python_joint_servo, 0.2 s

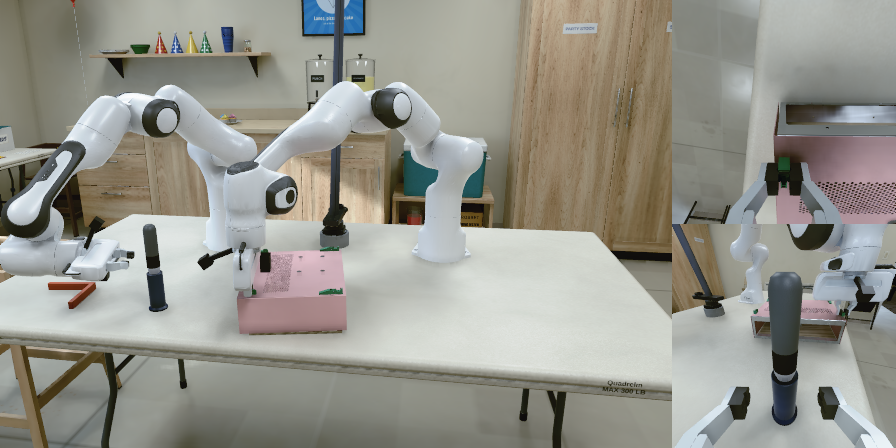R joints -20 51 -8 89 53 116 -153, 578 -426 138, -33 94 -9, 94 33 0, 59. L joints 46 50 -14 77 14 54 -48, 657 -82 116, 1 -1 -100, -98 -20 -1, 9. Camera 1748 316 617, -94 -17 -29, -17 99 -1
right.servo_j([-0.346, 0.882, -0.145, 1.560, 0.929, 2.033, -2.673])
right.gripper.move(0.059)
left.servo_j([0.810, 0.867, -0.238, 1.347, 0.236, 0.936, -0.846])
left.gripper.move(0.009)

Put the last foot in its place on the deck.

left.servo_j([0.808, 0.871, -0.234, 1.351, 0.239, 0.924, -0.849])
left.gripper.move(0.000)
